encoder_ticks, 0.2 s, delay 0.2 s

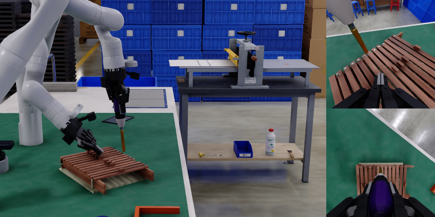R joints 22 35 -36 79 26 69 -26, 461 19 236, 10 2 -99, 57 -82 5, 34. L joints 59 43 -20 123 -87 -56 30, 380 -18 86, 71 0 -70, -9 -99 -9, 0. Camera 585 -1731 669, 2 97 -24, 100 -2 0
2299,2441,1638,2949,2338,2832,1754,34,2723,2539,1818,3445,1061,1406,2390,0

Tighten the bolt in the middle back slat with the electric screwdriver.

2299,2440,1637,2948,2338,2834,1754,24,2721,2545,1819,3443,1064,1409,2389,0
